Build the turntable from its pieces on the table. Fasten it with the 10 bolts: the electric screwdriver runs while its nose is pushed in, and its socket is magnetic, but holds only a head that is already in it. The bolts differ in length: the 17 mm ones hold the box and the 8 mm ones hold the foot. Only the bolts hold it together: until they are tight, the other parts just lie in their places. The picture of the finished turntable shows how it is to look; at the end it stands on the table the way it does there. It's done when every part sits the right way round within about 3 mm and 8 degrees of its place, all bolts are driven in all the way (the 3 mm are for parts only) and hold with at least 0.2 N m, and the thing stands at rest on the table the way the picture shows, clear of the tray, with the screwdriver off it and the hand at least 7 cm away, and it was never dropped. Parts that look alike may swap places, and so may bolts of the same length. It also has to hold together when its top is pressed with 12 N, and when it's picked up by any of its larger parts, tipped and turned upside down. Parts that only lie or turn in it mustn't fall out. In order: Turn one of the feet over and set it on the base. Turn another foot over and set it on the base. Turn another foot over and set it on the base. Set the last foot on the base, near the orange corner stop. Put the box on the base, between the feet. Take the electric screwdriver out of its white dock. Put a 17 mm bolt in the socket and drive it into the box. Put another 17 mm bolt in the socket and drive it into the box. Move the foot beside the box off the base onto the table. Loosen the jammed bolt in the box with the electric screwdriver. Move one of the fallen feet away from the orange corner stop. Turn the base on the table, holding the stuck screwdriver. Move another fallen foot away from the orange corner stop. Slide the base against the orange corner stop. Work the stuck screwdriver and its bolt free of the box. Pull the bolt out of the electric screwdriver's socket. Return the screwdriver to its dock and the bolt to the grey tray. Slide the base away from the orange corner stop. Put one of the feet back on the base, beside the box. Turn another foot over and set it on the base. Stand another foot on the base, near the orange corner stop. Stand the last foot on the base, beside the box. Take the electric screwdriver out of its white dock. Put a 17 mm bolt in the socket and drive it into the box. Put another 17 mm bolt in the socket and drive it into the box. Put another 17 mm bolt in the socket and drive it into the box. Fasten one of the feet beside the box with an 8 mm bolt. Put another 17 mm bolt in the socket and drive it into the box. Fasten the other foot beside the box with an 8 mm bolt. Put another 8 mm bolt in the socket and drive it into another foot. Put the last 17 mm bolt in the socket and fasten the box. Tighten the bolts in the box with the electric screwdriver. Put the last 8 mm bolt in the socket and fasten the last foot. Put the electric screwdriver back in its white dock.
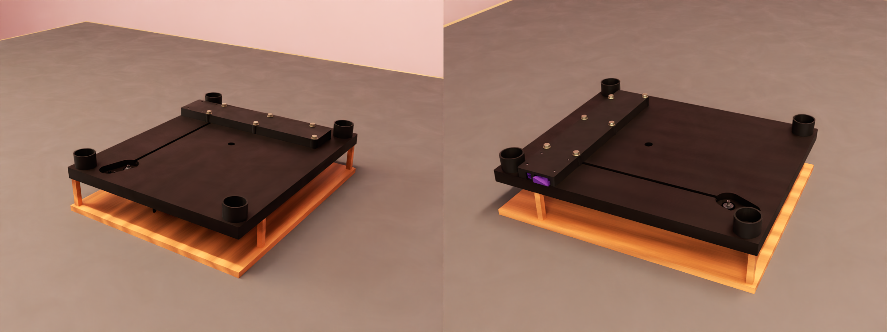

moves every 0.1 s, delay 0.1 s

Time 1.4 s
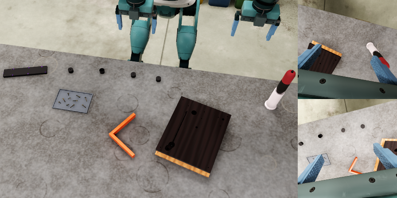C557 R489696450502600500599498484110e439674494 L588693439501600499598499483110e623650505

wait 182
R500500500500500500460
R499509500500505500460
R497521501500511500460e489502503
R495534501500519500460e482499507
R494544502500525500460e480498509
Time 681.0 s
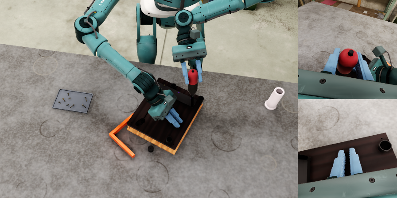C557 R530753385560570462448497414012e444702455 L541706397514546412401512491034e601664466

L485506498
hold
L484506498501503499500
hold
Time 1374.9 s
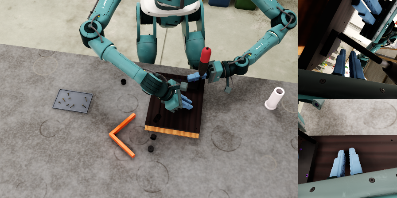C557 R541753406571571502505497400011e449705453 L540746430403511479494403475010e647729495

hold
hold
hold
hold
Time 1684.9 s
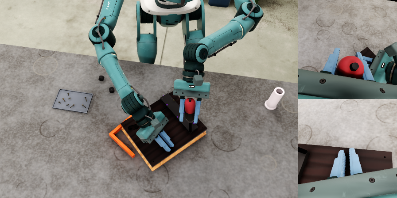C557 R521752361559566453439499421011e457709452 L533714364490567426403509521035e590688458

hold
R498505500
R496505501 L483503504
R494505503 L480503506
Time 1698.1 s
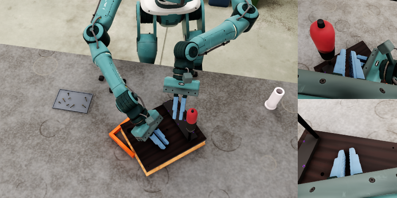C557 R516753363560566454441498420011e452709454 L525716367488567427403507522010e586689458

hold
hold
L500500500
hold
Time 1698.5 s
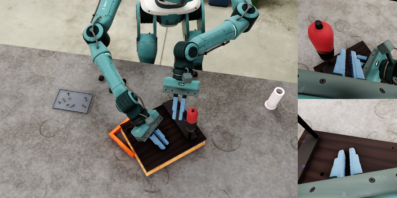C557 R516753363560566454441498420011e452709454 L525716367488567427403506522010e586689458

hold
hold
hold
hold
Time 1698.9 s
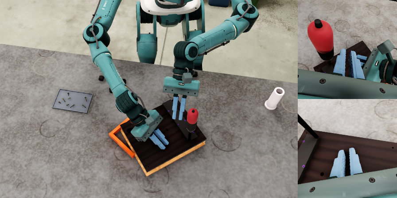C557 R516753363560566454441498420011e452709454 L525716367488567427403506522010e586689458

hold
hold
hold
hold
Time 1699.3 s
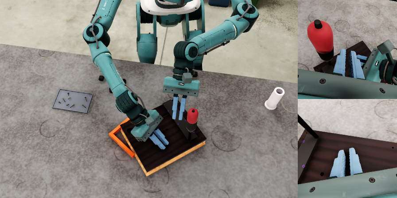C557 R516753363560566454441498420011e452709454 L525716367488567427403506522010e586689458

hold
hold
hold
hold
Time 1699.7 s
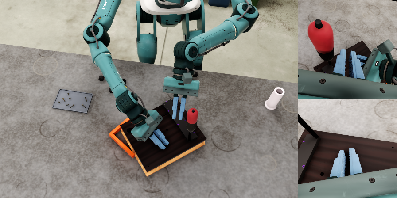C557 R516753363560566454441498420011e452709454 L525716367488567427403506522010e586689458

hold
hold
hold
hold
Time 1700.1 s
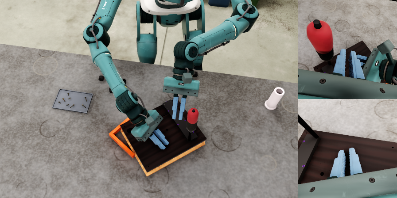C557 R516753363560566454441498420011e452709454 L525716367488567427403506522010e586689458

hold
hold
hold
hold
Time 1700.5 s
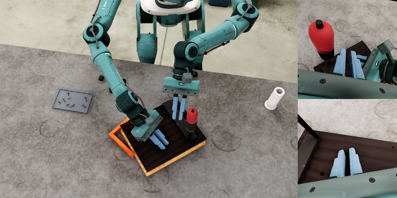C557 R516753363560566454441498420011e452709454 L525716367488567427403506522010e586689458

hold
hold
hold
hold
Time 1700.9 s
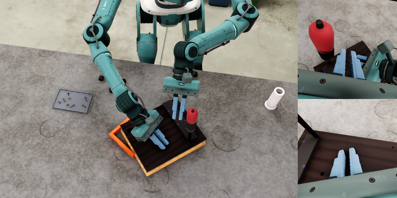C557 R516753363560566454441498420011e452709454 L525716367488567427403506522010e586689458

hold
hold
hold
hold
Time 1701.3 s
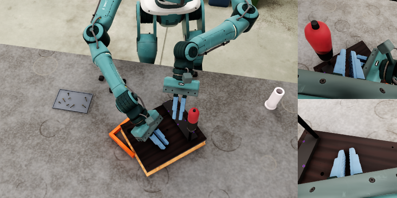C557 R516753363560566454441498420011e452709454 L525716367488567427403506522010e586689458

hold
hold
hold
hold
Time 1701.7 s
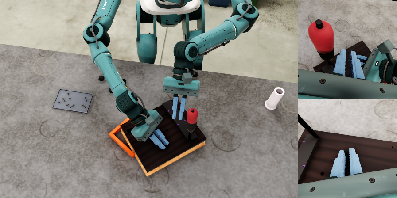C557 R516753363560566454441498420011e452709454 L525716367488567427403506522010e586689458

hold
hold
hold
hold
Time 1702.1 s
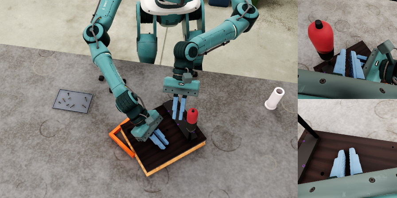C557 R516753363560566454441498420011e452709454 L525716367488567427403506522010e586689458

hold
hold
hold
R500500500 L500499501500500500490
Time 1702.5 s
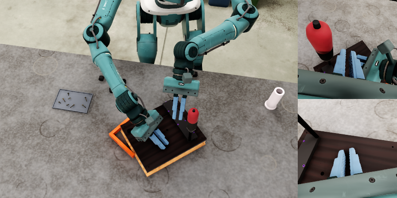C557 R516753363560566454441498420011e452709454 L525716367488567427403506522010e586689458

R501496500 L501493508
R501492500 L503490517501502499500
R500489500 L507500527504511497500
R499490499 L510515533508521496500
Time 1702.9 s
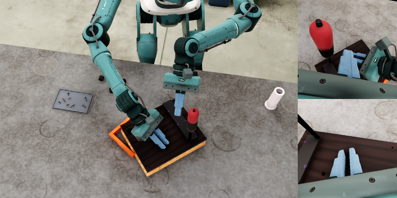C557 R517750363560566454441498420011e452708454 L526713372487568428404507525000e594688458

R499494499 L513528533510527494500
L513534532510528494500
L513536532511529494500
L514535532511529493500
